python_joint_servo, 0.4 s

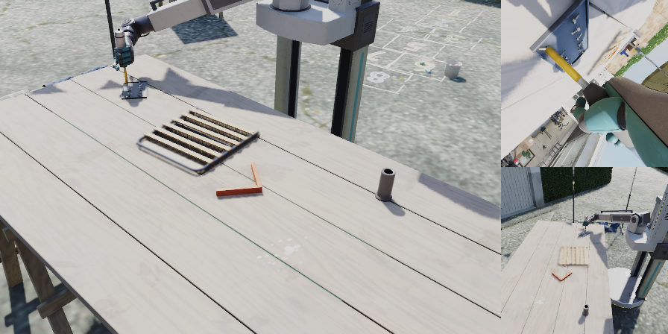R joints 54 69 220 76 -87 151, 627 -410 112, 99 5 -12, -8 97 -24, 0, tips 36 65 102, 19 31 74, 6 29 74, -8 25 71, -21 27 71. Torso joints 691. Base. Camera 1573 1208 853, -61 -56 -56, -68 73 1
arm.servo_j([0.934, 1.198, 0.220, 1.318, -1.527, 2.638])
arm.gripper.move(0.000)
arm.move_thumb(0.036, 0.065, 0.102)
arm.move_index(0.019, 0.031, 0.074)
arm.move_middle(0.006, 0.029, 0.074)
arm.move_ring(-0.008, 0.025, 0.071)
arm.move_little(-0.021, 0.027, 0.071)
torso.move(0.691)
base.move(0.000, 0.000, 0.000)

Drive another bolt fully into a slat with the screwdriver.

arm.servo_j([0.909, 1.240, 0.202, 1.206, -1.520, 2.581])
arm.move_thumb(0.034, 0.069, 0.100)
arm.move_index(0.020, 0.032, 0.059)
arm.move_middle(0.006, 0.029, 0.070)
arm.move_ring(-0.008, 0.028, 0.053)
arm.move_little(-0.017, 0.027, 0.047)
